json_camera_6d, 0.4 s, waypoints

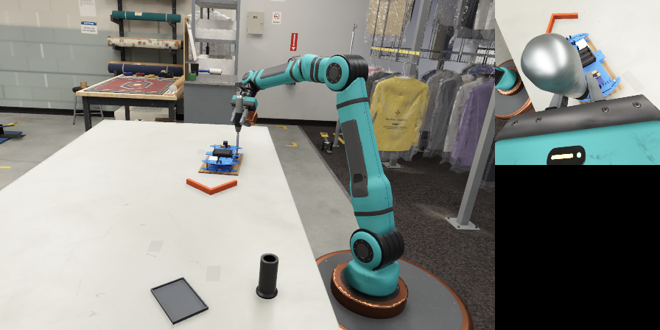R -45 -193 1595, -31 86 -41, -93 -17 34, 32. Base. Camera 534, 5 -94 -34
{"arm": {"position": [-0.045, -0.193, 1.595], "rotation": [-0.218, -0.486, -0.847, -0.926, -0.172, 0.337], "gripper": 0.032}, "base": [0.000, 0.000, 0.000]}

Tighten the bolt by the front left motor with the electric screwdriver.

{"arm": {"position": [-0.045, -0.189, 1.597], "rotation": [-0.217, -0.487, -0.846, -0.926, -0.172, 0.337], "gripper": 0.000}, "base": [0.000, 0.000, 0.000]}
